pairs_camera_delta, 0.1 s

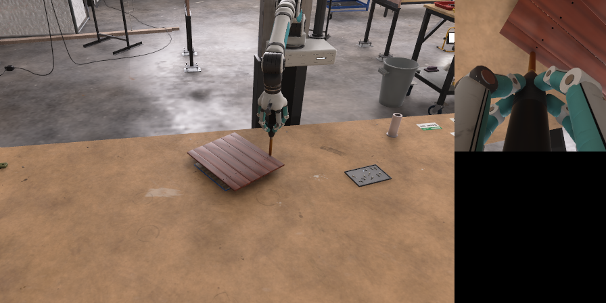R 171 -97 1368, 6 81 59, -36 -53 77, 26, tips 0 -22 146, 21 -7 147, 13 17 146, -12 17 146, -20 -7 146. Base. Camera 864, 0 -83 -56

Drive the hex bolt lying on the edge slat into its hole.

position x=+0 y=+5 z=+3 rotation rx=+0.0 ry=+0.0 rz=+0.0 grip=-15 thumb thumb_x=+2 thumb_y=+24 thumb_z=-15 index index_x=-33 index_y=+13 index_z=-26 middle middle_x=-16 middle_y=-32 middle_z=-26 ring ring_x=+18 ring_y=-22 ring_z=-18 little little_x=+28 little_y=+6 little_z=-19 | base forward=+0 left=+0 turn_left=+0.0
